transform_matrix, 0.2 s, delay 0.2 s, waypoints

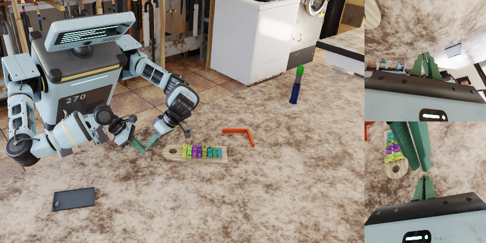R 557 24 119, 43 52 -74, 77 -64 0, 4. L 579 50 151, -36 -43 -83, 41 -87 27, 16. Base. Camera 1482 -535 915, -66 54 -53, 62 78 3
right matrix: 0.477 0.768 0.427 0.557 0.569 -0.640 0.516 0.024 0.670 -0.003 -0.743 0.119; gripper: 0.004
left matrix: 0.838 0.410 -0.359 0.579 0.242 -0.870 -0.429 0.050 -0.489 0.273 -0.829 0.151; gripper: 0.016
base: 0.000 0.000 0.000

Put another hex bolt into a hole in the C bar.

right matrix: 0.489 0.761 0.427 0.558 0.566 -0.649 0.509 0.024 0.664 -0.008 -0.747 0.119; gripper: 0.000
left matrix: 0.838 0.412 -0.359 0.576 0.243 -0.870 -0.430 0.046 -0.489 0.273 -0.829 0.144
base: 0.000 0.001 0.000
